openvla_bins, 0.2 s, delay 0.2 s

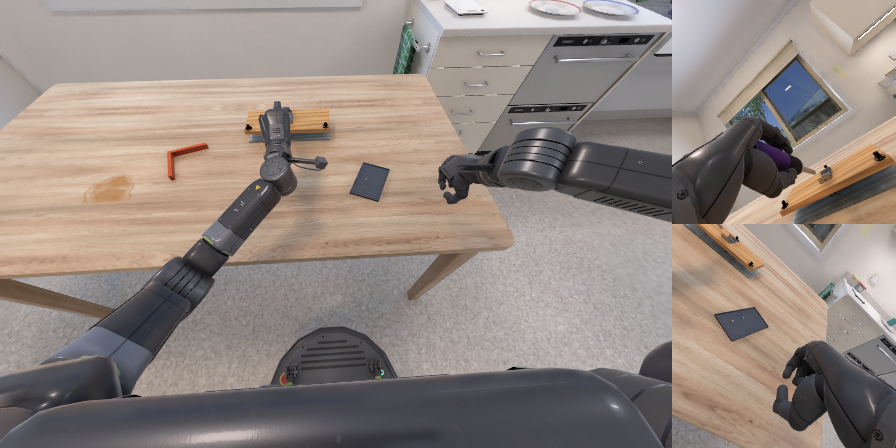R 259 -72 541, -1 54 84, -6 -84 54, 2, tips 18 34 107, 18 60 108, 7 43 74, -10 40 66, -21 39 60. L -148 -291 652, -13 -45 88, 5 89 46, 22, tips 16 -27 123, 24 -62 125, 6 -66 124, -10 -43 56, -22 -42 50. Base. Head -3 53. Camera 560, 0 -53 -84

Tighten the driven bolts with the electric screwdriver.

128 128 128 128 128 128 7 128 128 128 128 128 128 128 128 128 128 128 128 128 128 128 128 128 128 128 128 128 18 128 128 128 128 128 128 128 128 128 128 128 128 128 128 128 128 128 128 128 128
